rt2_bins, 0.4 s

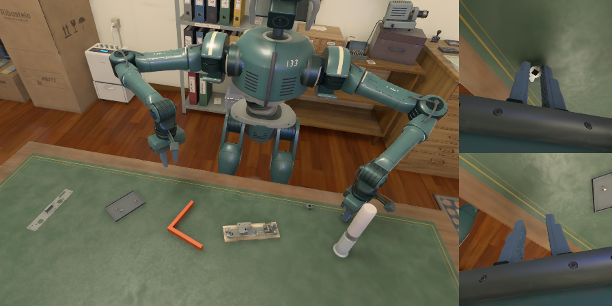R 372 -300 131, 1 1 -100, 77 -64 0, 29. L 392 343 25, 0 0 -100, 72 -69 0, 17. Base. Camera 999 -20 796, -73 -9 -68, -17 98 6

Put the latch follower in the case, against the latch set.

0 128 128 128 128 128 128 188 128 128 134 128 127 128 254 128 128 128
